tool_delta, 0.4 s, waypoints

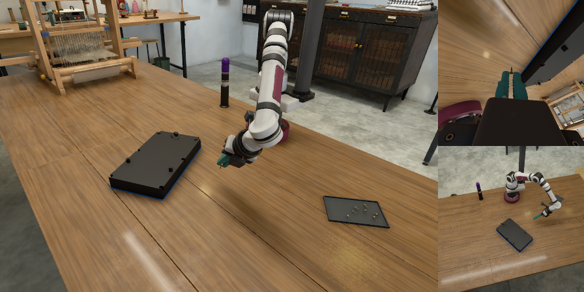R 17 453 659, -35 73 58, -90 -43 0, 6. Camera 538, 1 52 86, 100 -1 0

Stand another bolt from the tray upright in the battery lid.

R423601598489462463494
